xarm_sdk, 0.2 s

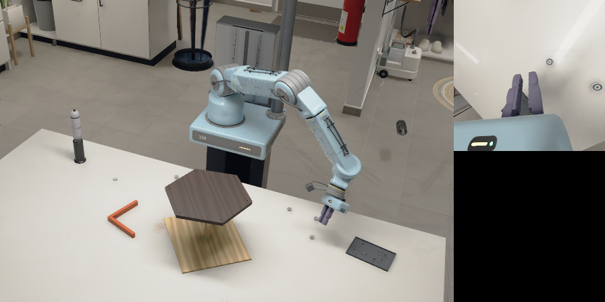R 439 504 93, 56 -17 -81, -70 -63 -34, 12. Base. Camera 1853 623 1266, -79 -27 -56, -36 93 6
arm.set_servo_cartesian([439.0, 503.9, 92.9, -157.0, -28.2, -59.3])
arm.set_gripper_position(138)
base.move(0.0, 0.0, 0.0)

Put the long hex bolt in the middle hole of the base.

arm.set_servo_cartesian([433.7, 527.3, 82.3, -156.7, -34.4, -46.0])
base.move(0.0, -0.3, 0.0)
